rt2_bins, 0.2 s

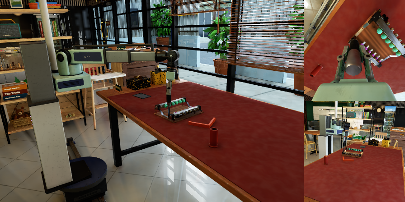R 520 -557 189, -14 3 -99, 63 77 -7, 29. Base. Camera -263 -1731 593, 46 83 -31, 87 -50 -4

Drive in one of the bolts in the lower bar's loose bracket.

0 125 125 127 133 122 128 254 128 128 128
